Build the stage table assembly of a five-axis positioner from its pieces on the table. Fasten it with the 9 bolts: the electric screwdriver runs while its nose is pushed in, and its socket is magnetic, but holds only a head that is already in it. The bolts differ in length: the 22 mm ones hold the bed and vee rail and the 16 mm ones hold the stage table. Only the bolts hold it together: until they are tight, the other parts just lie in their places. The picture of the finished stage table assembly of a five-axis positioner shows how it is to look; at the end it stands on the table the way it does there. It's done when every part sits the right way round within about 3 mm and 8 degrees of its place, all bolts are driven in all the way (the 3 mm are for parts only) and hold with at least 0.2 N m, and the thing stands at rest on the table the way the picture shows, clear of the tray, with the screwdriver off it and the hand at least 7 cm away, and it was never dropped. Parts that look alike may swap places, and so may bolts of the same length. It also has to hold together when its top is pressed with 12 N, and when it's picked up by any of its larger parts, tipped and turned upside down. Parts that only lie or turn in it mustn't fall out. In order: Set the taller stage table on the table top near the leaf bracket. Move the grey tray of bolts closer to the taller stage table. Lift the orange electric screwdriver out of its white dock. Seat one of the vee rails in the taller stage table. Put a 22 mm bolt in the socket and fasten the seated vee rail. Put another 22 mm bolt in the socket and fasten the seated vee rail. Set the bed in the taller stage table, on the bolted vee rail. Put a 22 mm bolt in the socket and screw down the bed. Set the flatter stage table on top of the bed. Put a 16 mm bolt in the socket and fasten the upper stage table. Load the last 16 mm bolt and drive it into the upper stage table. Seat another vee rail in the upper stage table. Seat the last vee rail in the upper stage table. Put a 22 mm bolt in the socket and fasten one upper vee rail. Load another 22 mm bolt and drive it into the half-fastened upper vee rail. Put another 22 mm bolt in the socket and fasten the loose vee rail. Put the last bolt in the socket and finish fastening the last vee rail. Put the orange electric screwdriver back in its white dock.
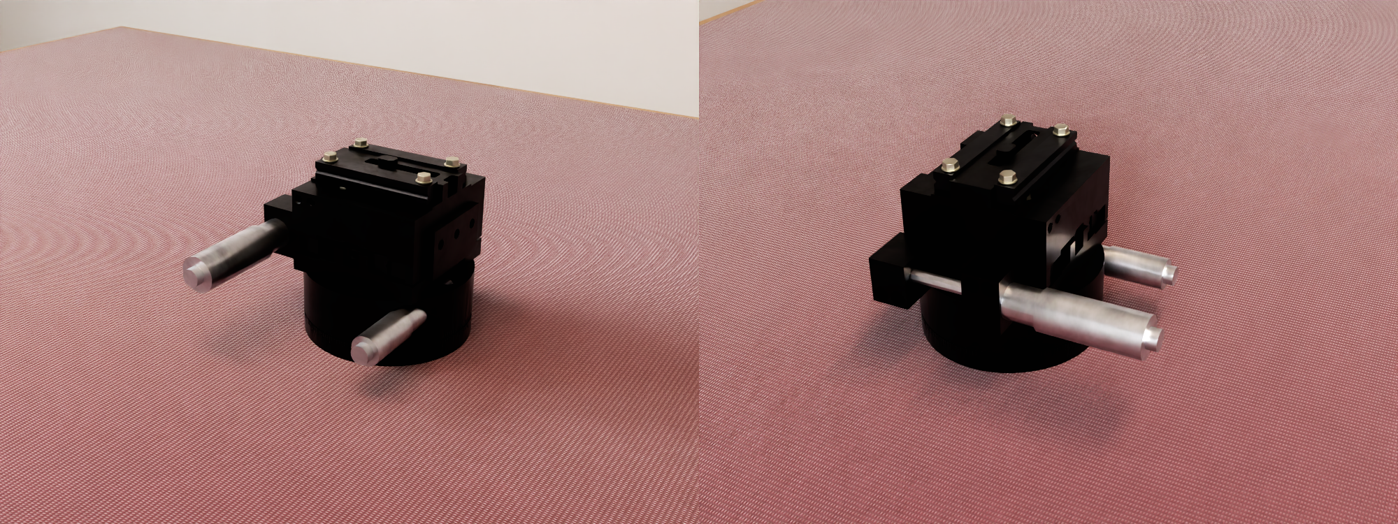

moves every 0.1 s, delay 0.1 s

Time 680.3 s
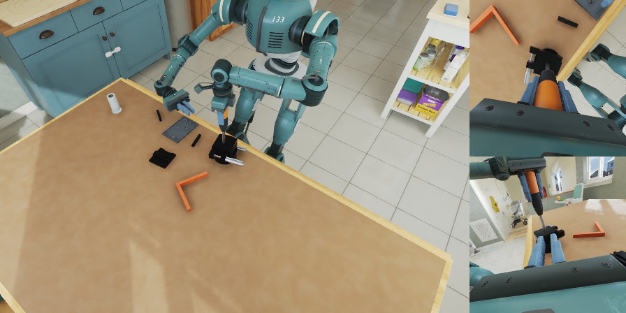C551 R456725490568502426426500432013e442713600 L490708462501600500529500596035e564663449

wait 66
R498501500502500500505 L500504500
R491503502508502500500 L500496500
R482505503515503499512 L503488500
R474507506524505499500 L512482499
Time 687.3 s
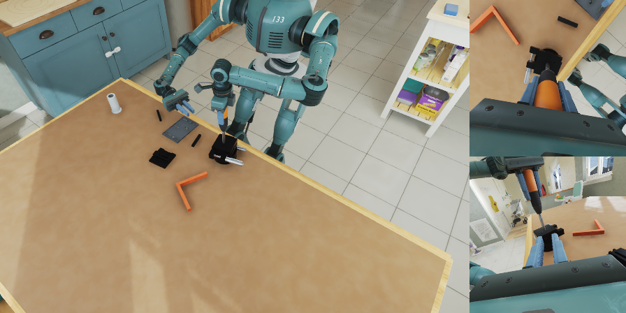C551 R454726490567506426426504433018e440712601 L490707462501600500529500596035e563662449

R467508508531507499514 L524477497
R462509510534509500500 L537482496
R459511511536511500515 L545488495500501500500
R458512512536513500500 L549491494
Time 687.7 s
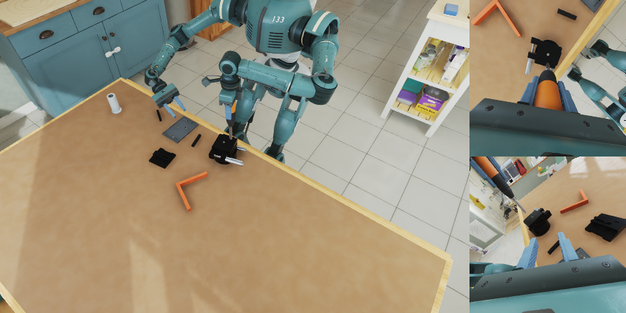C551 R440730493560537429420530448040e431699602 L499700461501600500529500596035e572659447

R458513512535515501515 L550491494
R458513512534518503500 L551491495
R459512511533521504515 L551490495
R459511510531523506500 L551489495501501499500
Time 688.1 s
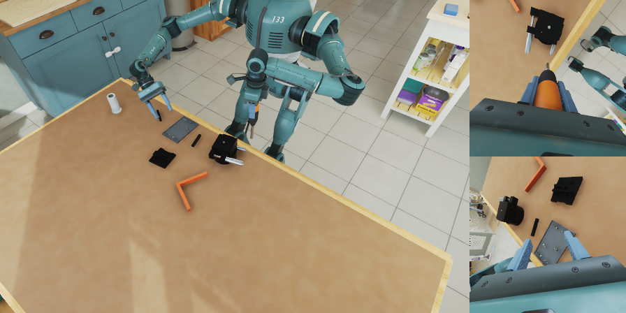C551 R420736498542575449411546495068e423685595 L524696458500600499530500595035e599659447

R459511509529523508516 L548488494e548494512
R459512509527525509500 L541490495500501500500
R461512510525525510512 L533492497
R466512509521522510500 L524495498
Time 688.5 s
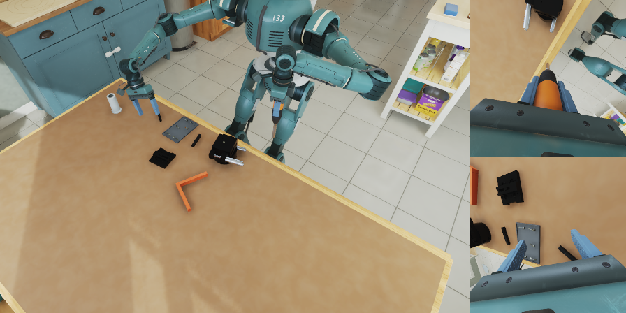C551 R401741502517595475414527544093e423678582 L543692456500600500531500595035e618657452

R473509506517517509503 L516496498
R481507504512512507500 L510497498
R488505502508509505500 L507498499
R493503501505506503500 L505498499
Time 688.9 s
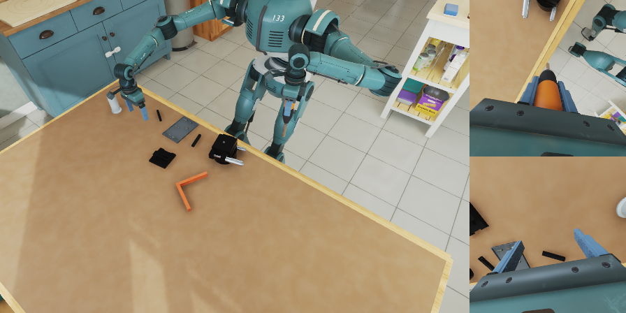C551 R390744505502600495426505567100e424676572 L550690456501600500531500595035e623657455

R496502501503503502500 L503498500
R497501501502502501500 L502499500
R499501500501501500505
L500499500
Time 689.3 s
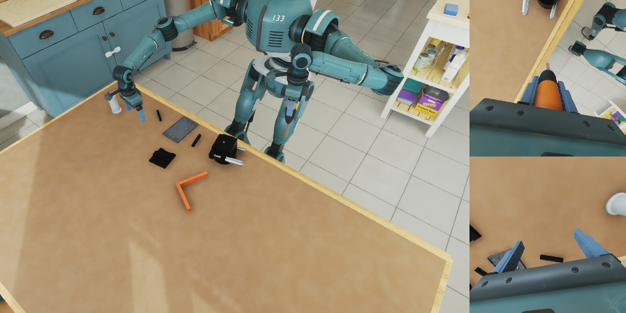C551 R389745505499600500429500570100e425676570 L551690456501600500531500595035e624657455

hold
R500500500500500500497
hold
hold
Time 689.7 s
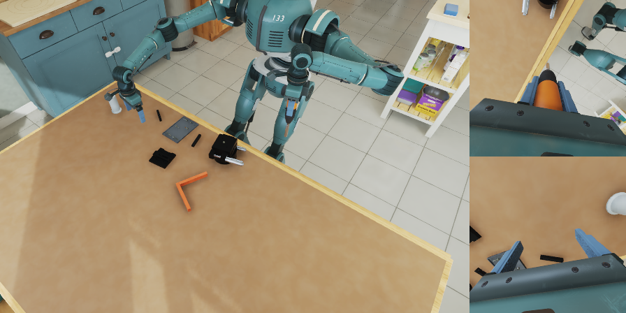C551 R389745505499600500429500571102e425676570 L551690456501600500531500595035e624657455

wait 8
B500501504
B500505516
B500511533
B501516549
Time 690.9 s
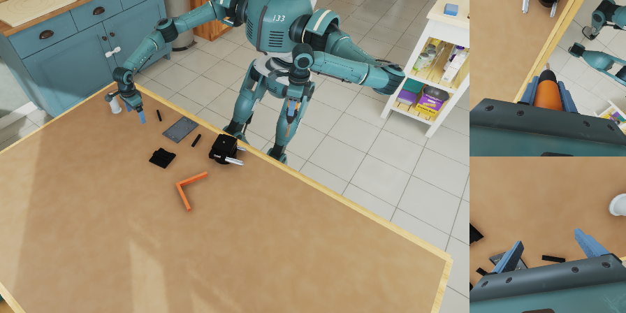C551 R390745502500600500428500569102e426676567 L553690455501600500530500596035e626657456

B501519560
R500500500 B500520563
B500518558
B500515548
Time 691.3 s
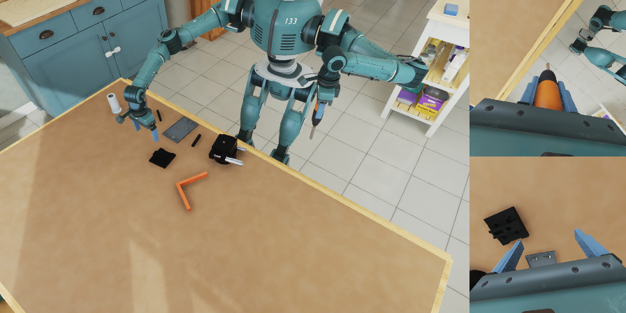C551 R410745471500600500417500556102e434676541 L579690452501600500513500599035e650657466

B500510533
B500504515
hold
hold
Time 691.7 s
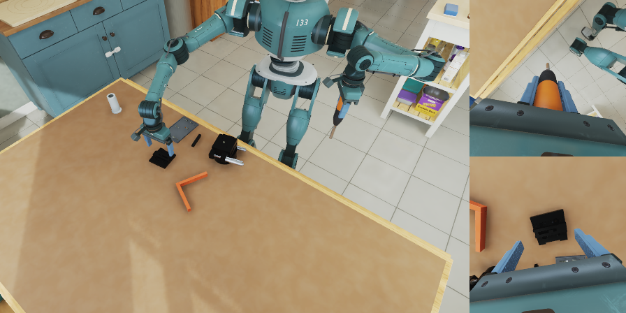C551 R425745454499600500412499547102e441676526 L595690453500600500502500600035e665657475

hold
hold
hold
hold
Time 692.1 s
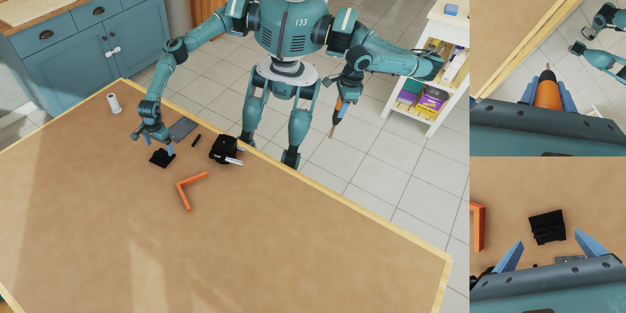C551 R424745455499600500412500547102e441676527 L594690454501600500503500600035e664657474

hold
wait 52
R500505501
R500513502
R500520502
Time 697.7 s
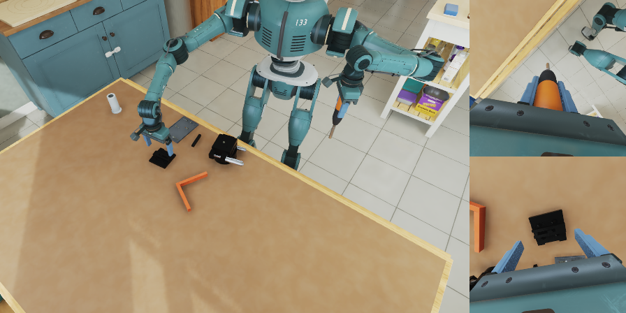C551 R424747455499600500412500547102e441677527 L594690454501600500503500600035e664657474

R499524502
R499523501
R499519501
R499513500
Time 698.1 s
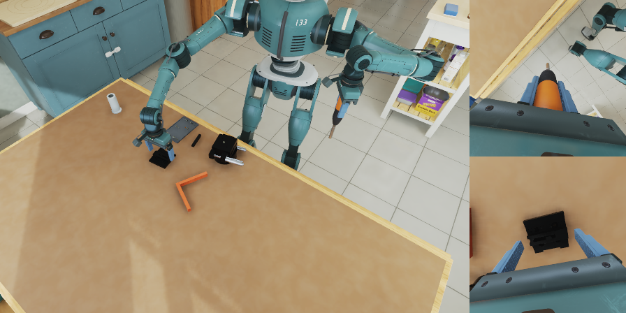C551 R424755455500600500412500547102e444681526 L594690454501600500503500600035e664657474

R500510500
R500507500
R500504501
R501502500
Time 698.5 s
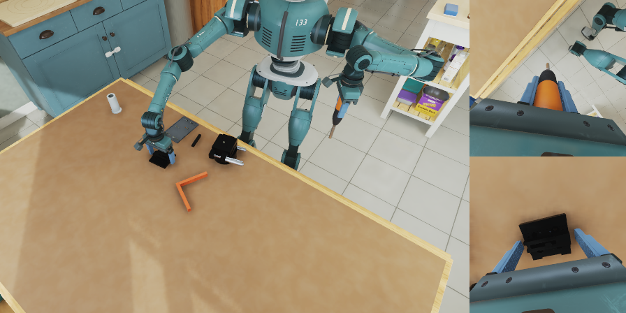C551 R424760455500600500412500547102e446683524 L594690454501600500503500600035e664657474

R500501500
hold
hold
R500500500500500500460
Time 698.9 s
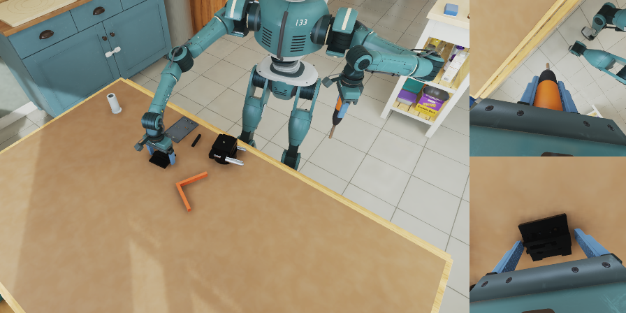C551 R424761455499600500412500547102e446683524 L594690454501600500503500600035e664657474

R500500500500500500460
R500500500500500500460
R500500500500500500460
R500500501500500500460
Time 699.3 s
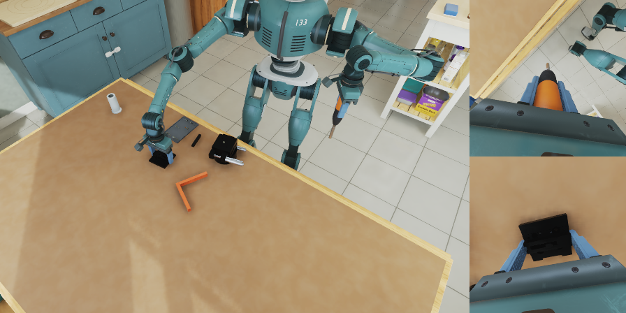C551 R424761455499600500412500547082e446683524 L594690454501600500503500600035e664657474

R500500501500500500490
R500500501500500500490
R500500500500500500490
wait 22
R500499500
R500493501
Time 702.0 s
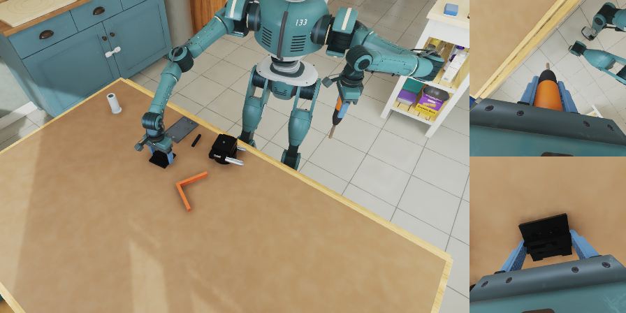C551 R424761455500600500412500547082e446683524 L594690454501600500503500600035e664657474

R500483501
R499472500
R500465500
R503461500500499500500
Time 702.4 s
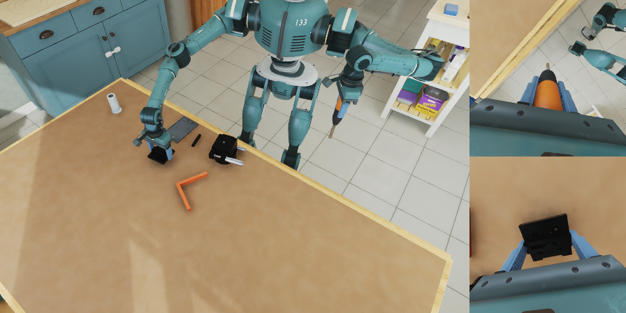C551 R424752456499600500412500547082e443680526 L594690454501600500503500600035e664657474

R507459499500496500500
R520465497500488500500
R536474495500479500500
R548486495500473500500
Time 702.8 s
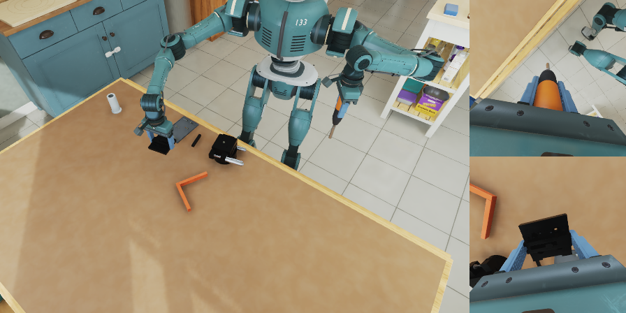C551 R430737455499600499407499535082e438673530 L594690454501600500503500600035e664657474

R552494496501470500500
R553498496501469499500
R553498494500468499500
R553498494500469500500
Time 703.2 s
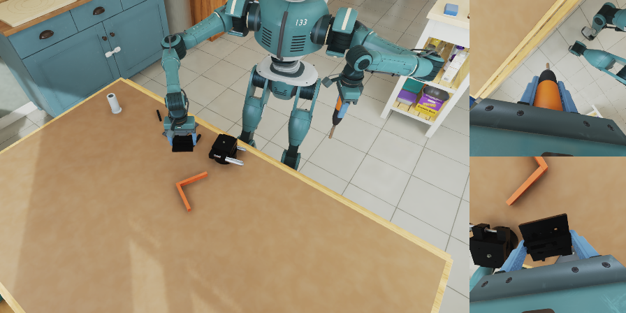C551 R456734453499600499401499485082e440673526 L594690454501600500503500600035e664657474

R555498494500469500500
R555498494500469500500
R554499493500469500500
R553498493500469500500
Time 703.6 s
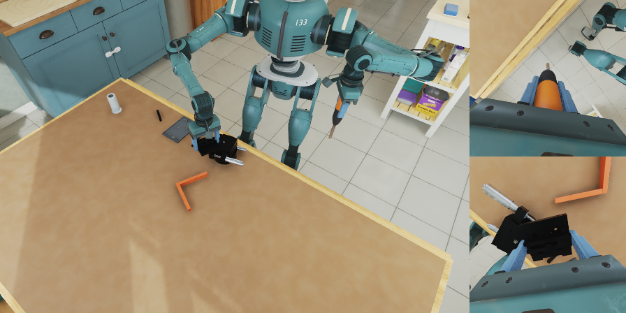C551 R479734450499600499419499441082e447673518 L594690454501600500503500600035e664657474

R553497494500469500500
R553497494500469500500
R552498494500469500500
R547498494500472500500
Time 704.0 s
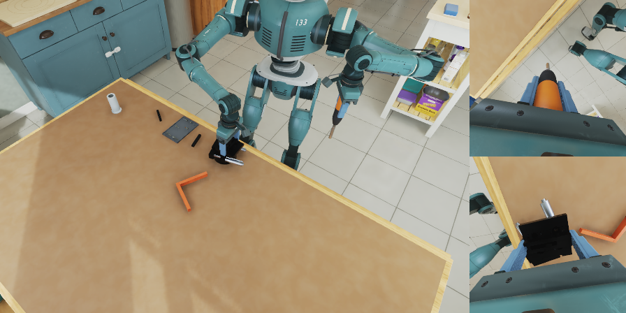C551 R500733448499600499450499413082e455673511 L594690454501600500503500600035e664657474

R541498495500476499500
R531498496500482499500
R521499497500487500500
R514499499500492500500
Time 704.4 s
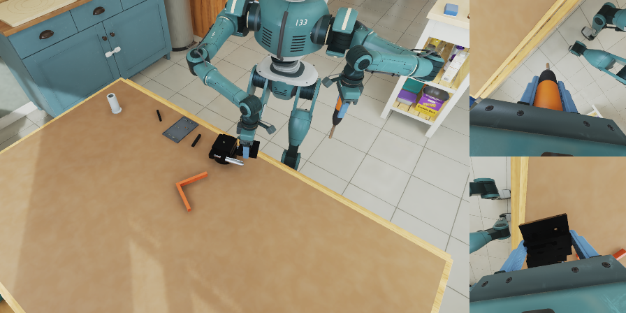C551 R516733446500600499483499401082e468673503 L594690454501600500503500600035e664657474

R510498500499495500500
R506498500499497500500
R504499500500498500500
hold
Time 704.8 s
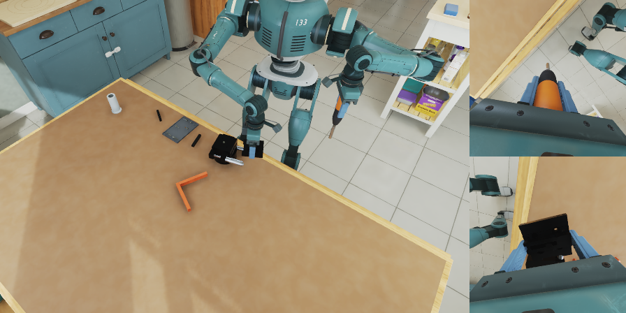C551 R519732446500600499489499401082e469672502 L594690454501600500503500600035e664657474

R500499500500499500500
hold
hold
hold
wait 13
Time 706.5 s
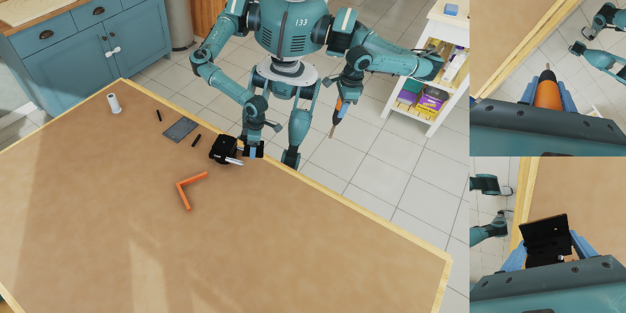C551 R520732446500600499490499401082e470672502 L594690454501600500503500600035e664657474

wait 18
B500498494
B500494480
B500489463
B501485449
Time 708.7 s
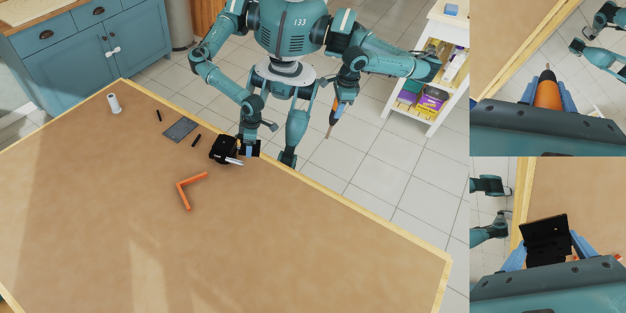C551 R511732449499600499484499401082e464672508 L586690453501600500508500600035e657657469

B501483441
B500482440
B500484447
B500488460
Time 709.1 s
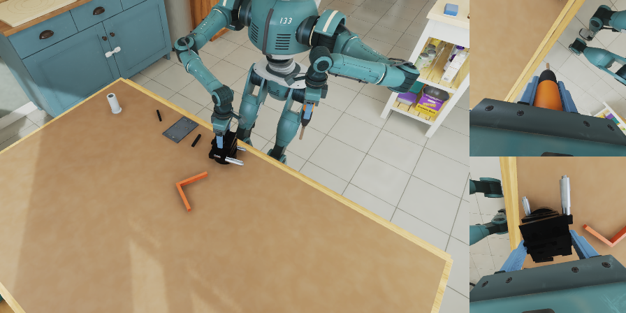C551 R485732463500600499467499406082e450672528 L559690453501600500526500597035e632657457

B500494477
hold
hold
R501499500
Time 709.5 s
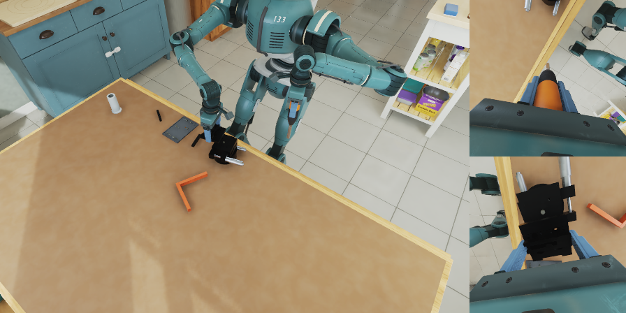C551 R480732466500600499463499407082e447672533 L554690453501600500529500596035e626657454

hold
hold
hold
hold
hold
